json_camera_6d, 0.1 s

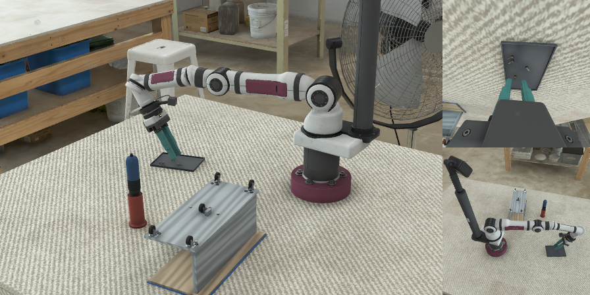R -144 20 2043, 46 87 19, 40 -39 83, 20. Camera 887, -3 -91 -41
{"arm": {"position": [-0.144, 0.020, 2.043], "rotation": [-0.796, 0.308, 0.521, 0.395, -0.388, 0.833], "gripper": 0.020}}

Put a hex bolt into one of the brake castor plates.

{"arm": {"position": [-0.143, 0.022, 2.044], "rotation": [-0.796, 0.308, 0.522, 0.395, -0.389, 0.832], "gripper": 0.020}}
